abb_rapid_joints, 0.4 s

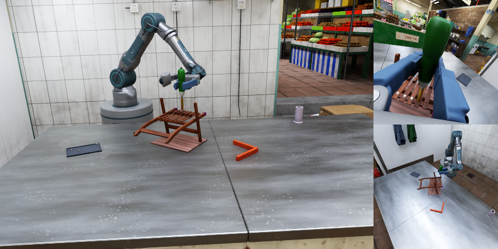R joints -58 33 108 -92 83 -39, 532 335 254, 90 -44 -7, -44 -90 0, 25. Torso joints 55. Base. Camera 1924 324 534, -95 3 -32, 5 100 -3
MoveAbsJ [-57.8,33.2,107.8,-92.3,83.4,-39.0], vmax, fine, tool0;
g_MoveTo 25.2;
Set_torso [54.6];
Set_base [0.0,0.0,0.0];

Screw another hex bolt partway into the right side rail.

MoveAbsJ [-57.9,33.1,108.2,-92.3,83.4,-38.8], vmax, fine, tool0;
g_MoveTo 0.0;
